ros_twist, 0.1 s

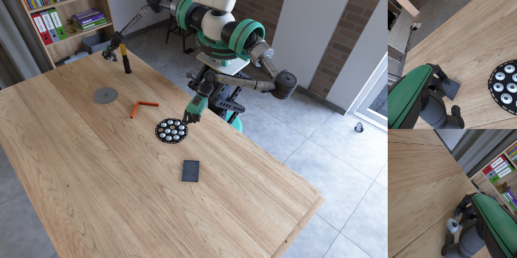R 404 -680 756, 0 0 -100, 43 -90 0, 23, tips 16 21 106, 17 73 107, 6 44 73, -10 41 65, -21 39 58. L 481 270 933, 0 1 -100, -99 -17 0, 27, tips 17 -18 107, 16 -76 107, 6 -44 74, -10 -41 66, -21 -39 60. Base. Camera 1022 848 1774, -46 -48 -75, -73 68 1

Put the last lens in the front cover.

right_twist: {linear: {x: 0.000, y: 0.000, z: 0.000}, angular: {x: 0.00, y: 0.00, z: 0.00}}
right_gripper: {position: 0.019}
right_thumb: {thumb_x: 0.000, thumb_y: 0.000, thumb_z: 0.000}
right_index: {index_x: -0.006, index_y: -0.014, index_z: 0.003}
right_middle: {middle_x: 0.000, middle_y: 0.001, middle_z: -0.011}
right_ring: {ring_x: 0.000, ring_y: 0.000, ring_z: -0.011}
right_little: {little_x: 0.000, little_y: 0.000, little_z: 0.000}
left_twist: {linear: {x: 0.000, y: 0.000, z: 0.000}, angular: {x: 0.00, y: 0.00, z: 0.00}}
left_gripper: {position: 0.027}
left_thumb: {thumb_x: 0.000, thumb_y: 0.000, thumb_z: 0.000}
left_index: {index_x: 0.000, index_y: 0.000, index_z: 0.000}
left_middle: {middle_x: 0.000, middle_y: 0.000, middle_z: 0.000}
left_ring: {ring_x: 0.000, ring_y: 0.000, ring_z: 0.000}
left_little: {little_x: 0.000, little_y: 0.000, little_z: 0.000}
cmd_vel: {linear: {x: 0.000, y: 0.000}, angular: {z: 0.00}}
